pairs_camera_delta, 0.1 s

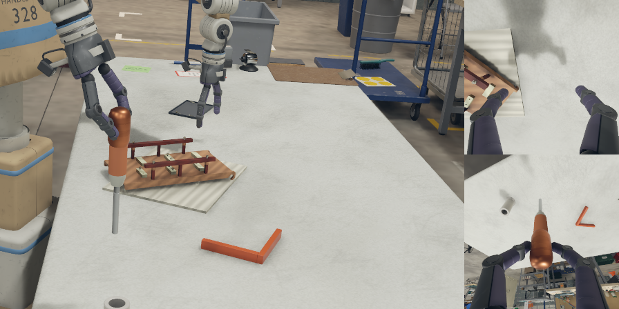R -181 -46 1212, 35 90 27, 26 -37 89, 29, tips 0 -24 145, 0 21 146. L -63 -104 2034, -9 93 36, 33 -31 89, 114, tips 0 66 146, 0 -65 147. Base. Camera 739, 9 -93 -36

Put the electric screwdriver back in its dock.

R: position x=-8 y=+17 z=-44 rotation rx=-0.6 ry=+1.8 rz=+0.8 grip=-15 thumb thumb_x=+0 thumb_y=+23 thumb_z=-9 index index_x=+0 index_y=-34 index_z=-16 | L: position x=+0 y=+0 z=+0 thumb thumb_x=+0 thumb_y=-1 thumb_z=+0 index index_x=+0 index_y=+0 index_z=+0
